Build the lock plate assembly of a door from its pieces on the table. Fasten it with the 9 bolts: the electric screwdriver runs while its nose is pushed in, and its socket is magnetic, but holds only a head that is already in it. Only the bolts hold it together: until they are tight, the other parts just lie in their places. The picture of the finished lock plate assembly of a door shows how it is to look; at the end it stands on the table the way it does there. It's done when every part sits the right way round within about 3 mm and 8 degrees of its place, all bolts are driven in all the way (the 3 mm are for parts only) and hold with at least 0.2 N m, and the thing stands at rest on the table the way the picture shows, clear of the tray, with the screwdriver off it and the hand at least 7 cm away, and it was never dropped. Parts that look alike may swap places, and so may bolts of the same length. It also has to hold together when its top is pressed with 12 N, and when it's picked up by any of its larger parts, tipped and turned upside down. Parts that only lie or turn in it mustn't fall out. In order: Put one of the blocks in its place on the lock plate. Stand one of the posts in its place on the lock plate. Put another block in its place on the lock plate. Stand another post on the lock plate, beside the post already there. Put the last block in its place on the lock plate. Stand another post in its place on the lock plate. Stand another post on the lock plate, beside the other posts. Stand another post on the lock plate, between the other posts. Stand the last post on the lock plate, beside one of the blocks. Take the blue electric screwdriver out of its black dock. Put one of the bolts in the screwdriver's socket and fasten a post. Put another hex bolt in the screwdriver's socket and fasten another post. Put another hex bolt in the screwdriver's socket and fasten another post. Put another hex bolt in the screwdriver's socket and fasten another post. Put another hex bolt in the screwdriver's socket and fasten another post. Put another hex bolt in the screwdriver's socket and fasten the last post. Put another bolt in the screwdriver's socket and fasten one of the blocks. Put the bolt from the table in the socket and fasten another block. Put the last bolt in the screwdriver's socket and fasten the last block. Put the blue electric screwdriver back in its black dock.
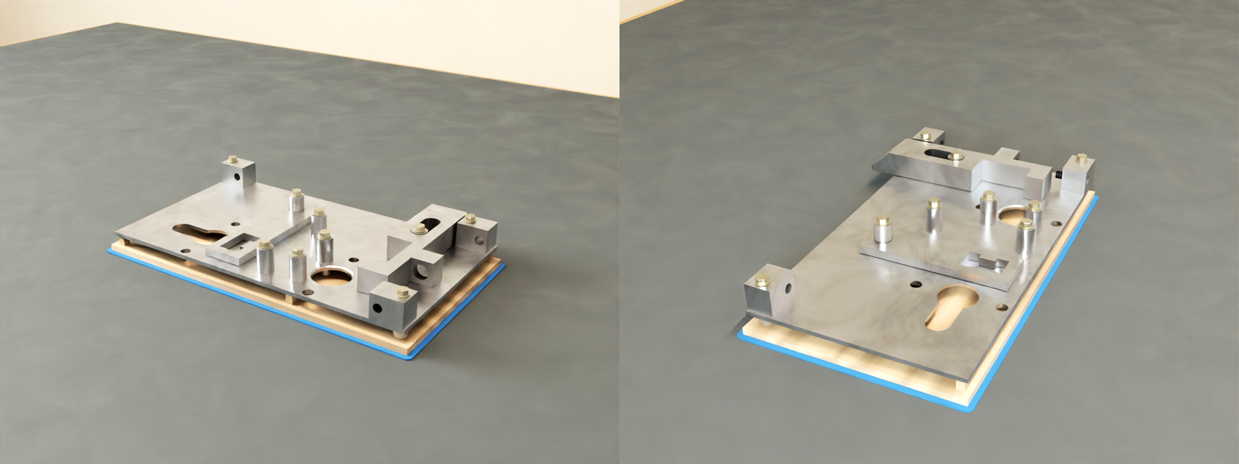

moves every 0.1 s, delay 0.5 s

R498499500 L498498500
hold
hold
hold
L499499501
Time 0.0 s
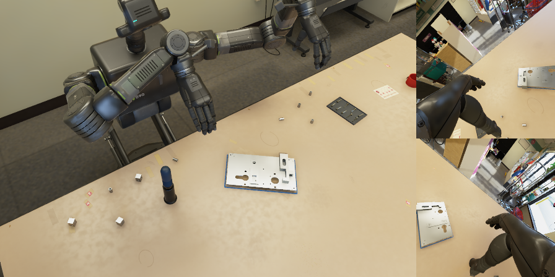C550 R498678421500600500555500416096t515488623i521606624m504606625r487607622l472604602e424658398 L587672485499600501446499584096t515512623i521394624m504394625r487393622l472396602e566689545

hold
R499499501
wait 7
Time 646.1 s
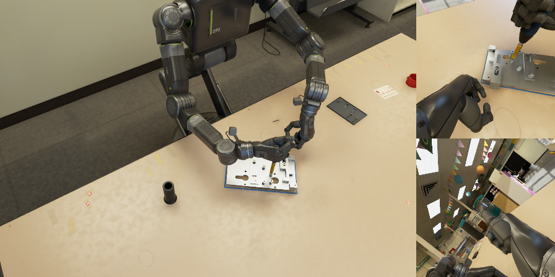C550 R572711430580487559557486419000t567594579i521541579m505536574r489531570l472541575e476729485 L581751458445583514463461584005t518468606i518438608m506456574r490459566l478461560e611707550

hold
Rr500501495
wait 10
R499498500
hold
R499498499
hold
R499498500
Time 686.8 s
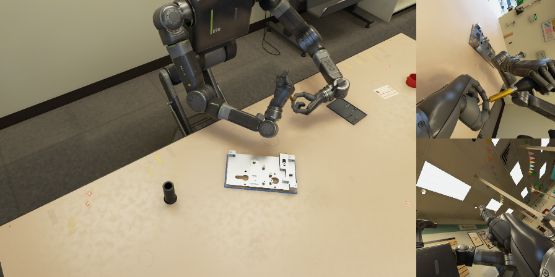C550 R568700499476460588580440494000t567594579i521539577m505535573r489530569l472540574e495733499 L589742502403495524523454585000t517462606i519448607m506456569r490459562l479460556e619721586

L500497499498504493500
L500497499498503494500
L499497500499502496500
L499497500499499497500
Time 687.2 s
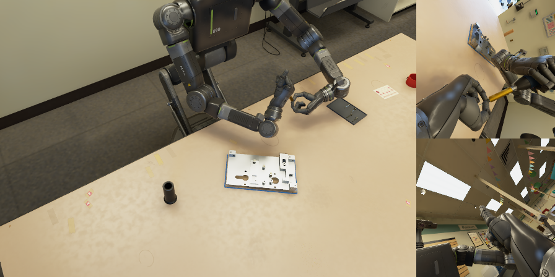C550 R568700499476459588580440494000t567594579i521539577m505535573r489530569l472540574e495733499 L589742502404502528524454586000t517462606i519448608m506456569r490459562l479460556e620719585

L499497500497494496500
L499498501495491495500
L499498502494490495500t501498499
L499498501494489496500
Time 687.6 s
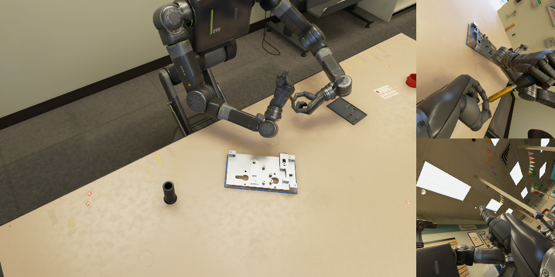C550 R568700499476460588580440494000t567594579i521539577m505535573r489530569l472540574e495733499 L590742502406511532524454586000t517462606i519448608m506456569r490459562l479460556e621718583

L499498501494489496500
L499498501494489495500
L498498502494489495500
L498498502495491496500t501498500
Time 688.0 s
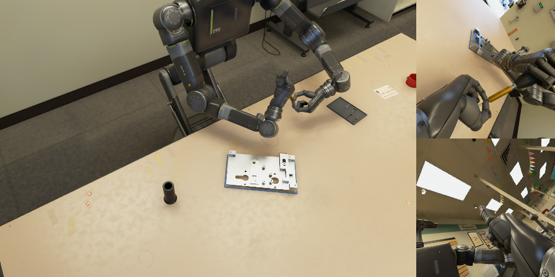C550 R568699499476460588580440494000t567594579i521539577m505535573r489530569l472540574e495733499 L590741502404518521511458590000t517462606i519448608m506456569r490459562l479460556e622718591

hold
hold
hold
hold
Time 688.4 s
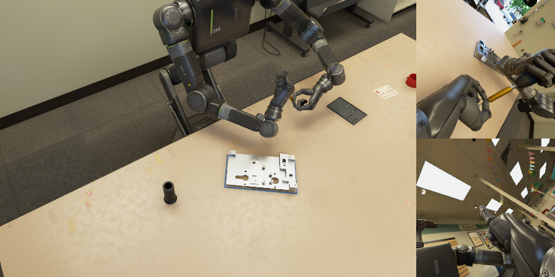C550 R568700499476460588580440494000t567594579i521539577m505535573r489530569l472540574e495733499 L590741502403525505496465594000t517462606i519447608m506456569r490459562l479460556e622718598

hold
hold
hold
hold
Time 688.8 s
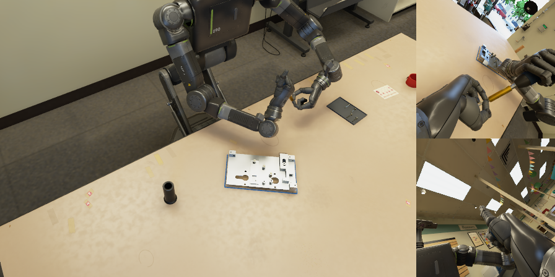C550 R568700499476460588580440494000t567594579i521539577m505535573r489530569l472540574e495733499 L590741502404527499490468594000t517461606i519447608m506456569r490459562l479460556e622718603

hold
hold
hold
hold
hold
hold
hold
hold
hold
Lt501499500
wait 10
L500500501
L501502502500499500500
L501502502498494500500
L500501502497488501500
R498498501 L500500502496486501500e497500523
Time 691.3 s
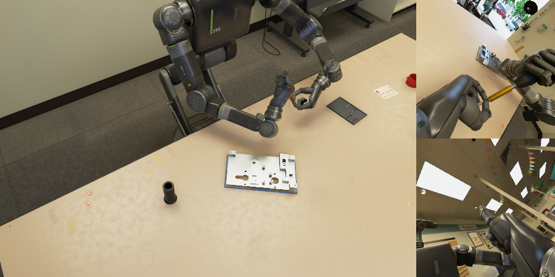C550 R567699499476460588580440494000t567594579i521539577m505535573r489530569l472540574e495733499 L590741502404527499490468594000t517461606i519447608m506456569r490459562l479460556e622718603

L500500502496486501500
L500500502495487501500
L500500501495488501500
L500500501496489501500
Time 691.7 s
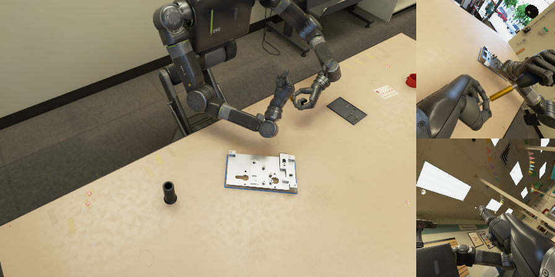C550 R568700499476459588580440494000t567594579i521539577m505535573r489530569l472540574e495733499 L590742502404526490482470594000t518461606i519447608m506456569r490459562l479460556e621719607

L499500501496489502500
L499500502496490502500
L498500501496492501500
L499499501497495500500
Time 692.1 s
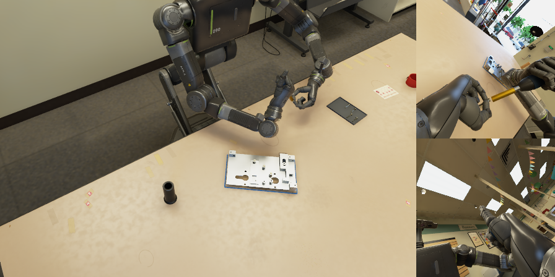C550 R567700500476460588580440494000t567594579i521539577m505535573r489530569l472540574e495733499 L591743502407524473467476591000t518462606i519447608m506456569r490459562l479460556e620719614

hold
hold
hold
hold
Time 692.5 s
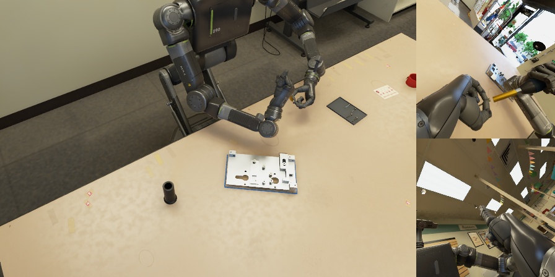C550 R567700500476460588580440494000t567594579i521539577m505535573r489530569l472540574e495733499 L591743502412520458454480586000t518462606i519447608m506456569r490459562l479460556e616721620

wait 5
Lt499499499
L499499500
hold
hold
hold
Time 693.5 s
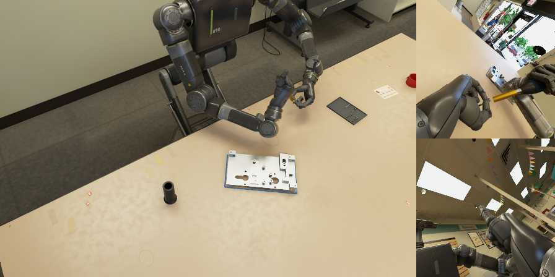C550 R567700500476460588580440494000t567594579i521539577m505535573r489530569l472540574e495733499 L591743502413519455451481585000t518462606i519447608m506456569r490459562l479460556e615721622

hold
hold
hold
hold
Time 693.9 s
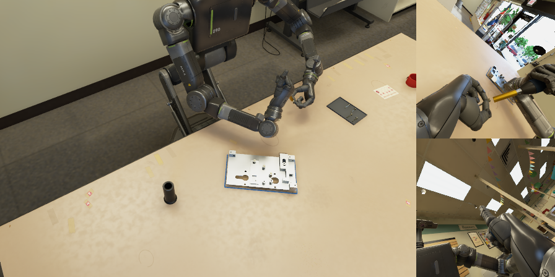C550 R567700500476460588580440494000t567594579i521539577m505535573r489530569l472540574e495733499 L591743502413519455451481585000t517462606i519448608m506456569r490459562l479460556e615722622

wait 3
L499498500
L498497499498501499500
L498496498497501499500
L498496499498501499500
L498497500
L498498500
L498498500
L498498499
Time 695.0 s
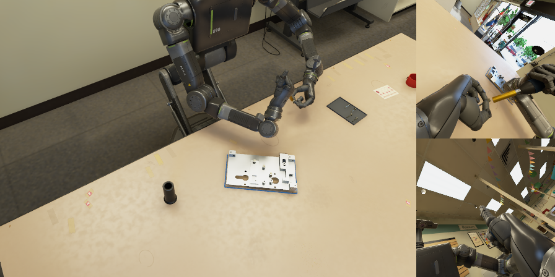C550 R567700500476460588580440494000t567594579i521539577m505535573r489530569l472540574e495733499 L591743502413519455452483586000t517462606i519448608m506456569r490459562l479460556e614722622

L498499499
L497500499
hold
L497499499
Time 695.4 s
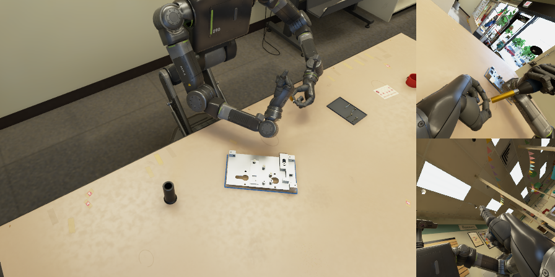C550 R567700500476460588580440494000t567594579i521539577m505535573r489530569l472540574e495733499 L591742502412519455452484587000t517462606i519448608m506456569r490459562l479460556e614722621

hold
L497500499
hold
L498499499501500497500
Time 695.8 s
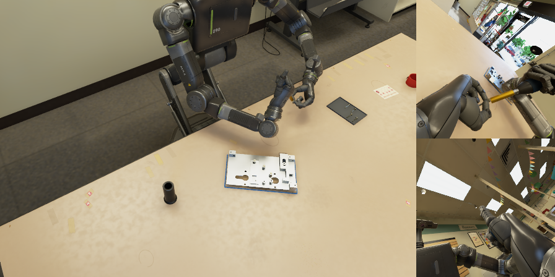C550 R567700500476460588580440494000t567594579i521539577m505535573r489530569l472540574e495733499 L590742501412519455452484587000t517462606i519448608m506456569r490459562l479460556e614723621

L499498500503501494500
L499497500504501492500
L500497500504501492500t501498500
L500497500504501493500
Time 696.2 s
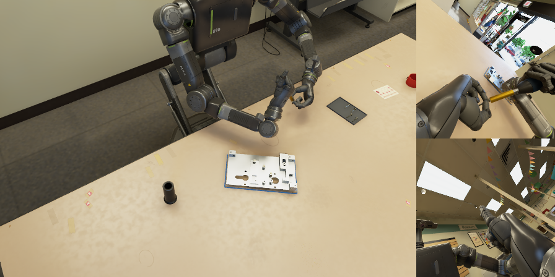C550 R567700500476460588580440494000t567594579i521539577m505535573r489530569l472540574e495733499 L590742501412519455452484587000t517462606i519448608m506456569r490459562l479460556e614723621

L500497501504501494500e513483497
L499496501503500496500t500499499
L499496501502501498500
L499498500503505501500
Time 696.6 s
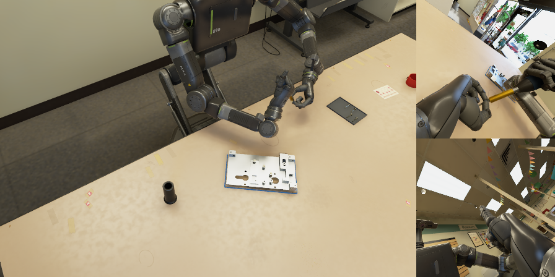C550 R567700500476460588580440494000t567594579i521539577m505535573r489530569l472540574e495733499 L590742501414529458452485586000t517462606i519448608m506456569r490459562l479460556e619717620

L499498499505509503500
L499499498506511504500
L499498498505511504500
L498498499505511504500
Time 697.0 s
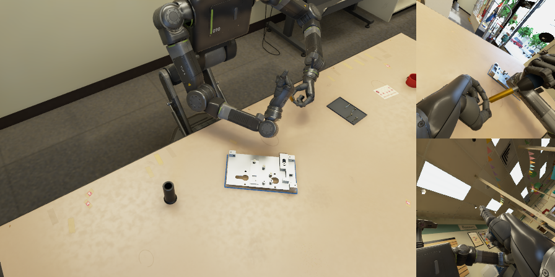C550 R567700499476460588580440494000t567594579i521539577m505535573r489530569l472540574e495733499 L590742501416536460452484586000t517462606i519447608m506456569r490459562l479460556e623712619

L498498499506511504500
L498499499506511505500
L499499499505510504500
L499499499503506502500
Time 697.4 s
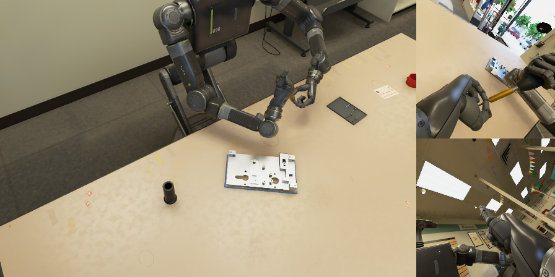C550 R567700499476460588580440494000t567594579i521539577m505535573r489530569l472540574e495733499 L590742501409534475466475590000t517462606i519448608m506456569r490459562l479460556e623714613

hold
hold
hold
hold
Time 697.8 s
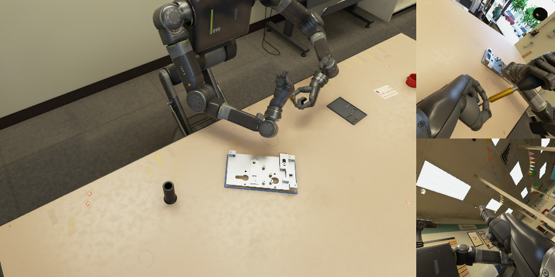C550 R567700499476460588580440494000t567594579i521539577m505535573r489530569l472540574e495733499 L590742501405529492482466592000t517462606i519448607m506456569r490459562l479460556e624715606

hold
hold
hold
hold
hold
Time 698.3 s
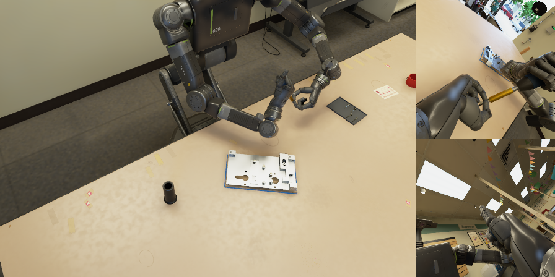C550 R567700499476460589580440494000t567594579i521539577m505535573r489530569l472540574e495733498 L590742501404529494484465592000t517462606i519448607m506456569r490459562l479460556e624715605

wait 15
L499500501
L500502501500502502500t500498499
L501503501500505507500
L501502501500507511500
L500500500500507512500
L500500500500507512500
L500500501501506511500
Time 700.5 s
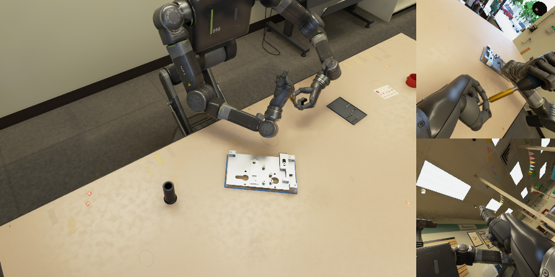C550 R567700499476460589580440494000t567594579i521539577m505535573r489530569l472540574e495733499 L590742501404529494484465592000t517462606i519448607m506456569r490459562l479460556e624715605

L499500501501505508500
L499499500500503504500
hold
hold
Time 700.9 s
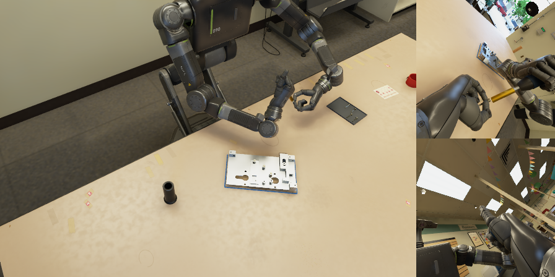C550 R568700499476460588580440494000t567594579i521539577m505535573r489530569l472540574e495733499 L591742502401513503498463593000t517462606i519448607m506456569r490459562l479460556e621720598

hold
hold
hold
hold
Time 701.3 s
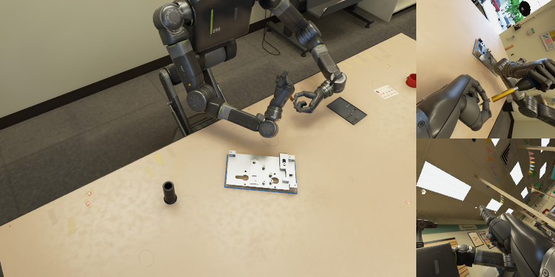C550 R568700499476460588580440494000t567594579i521539577m505535573r489530569l472540574e495733499 L591742502400503509507463593000t517462606i519448607m506456569r490459562l479460556e619721595

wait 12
L499500501
L500502502
L500502502
hold
L499499500
hold
hold
hold
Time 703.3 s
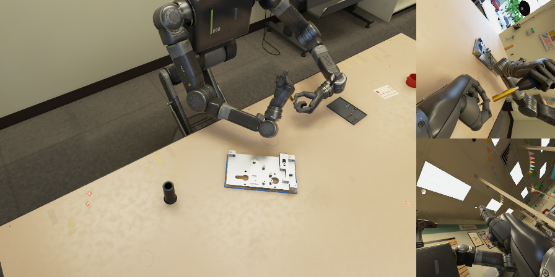C550 R567700499476460588580440494000t567594579i521539577m505535573r489530569l472540574e495733499 L591743502400503509507463593000t517462606i519448607m506456569r490459562l479460556e619721595

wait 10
L499499502500500498500
L501498506498500494500
L502498510496501489500
L503498513495502485500
L503498513495502482500
L503498512495501481500
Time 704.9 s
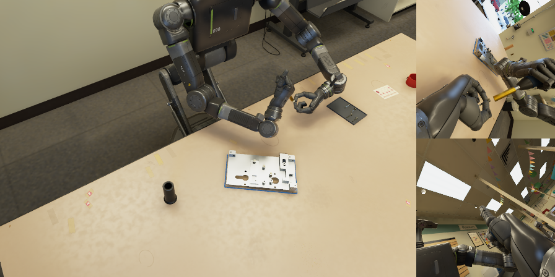C550 R568700499476460588580440494000t567594579i521539577m505535573r489530569l472540574e495733499 L592743503401504509507463593000t517462606i519448607m506456569r490459562l479460556e619721595

L502499511495501482500
L502499510496501482500e510484516
L502500509496500482500
L502500508496500481500
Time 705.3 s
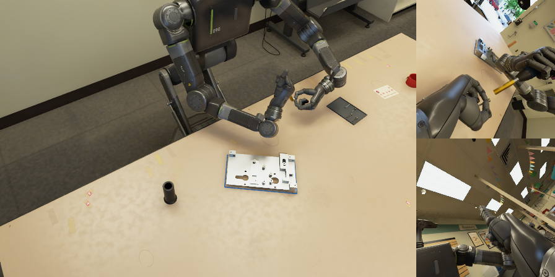C550 R568700500476460588580440494000t567594579i521539577m505535573r489530569l472540574e495733499 L593744507404524510502468595000t517462606i519448607m506456569r490459562l479460556e623717601

L501500508497500481500
L501500508497499481500
L501500507497499481500
L501500507498499481500
